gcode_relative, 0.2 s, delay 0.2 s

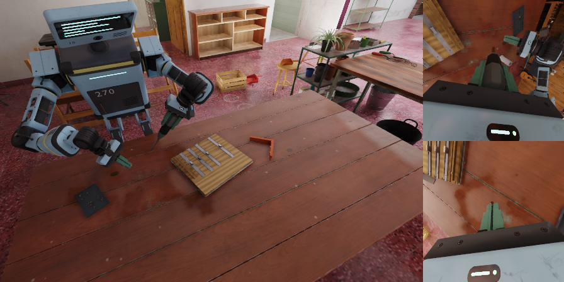R 537 -26 92, 13 50 -86, 67 -68 -29, 2. L 555 186 265, -15 -59 -79, -20 -76 61, 34. Base. Camera 1260 88 766, -70 29 -66, 40 91 -3

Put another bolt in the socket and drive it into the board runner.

T1 G91 G1 X-5.0 Y25.6 Z3.8 A1.6 B-7.7 C8.8 S0.0
T2 G91 G1 X0.0 Y0.0 Z0.0 A0.0 B0.0 C0.0 S0.0
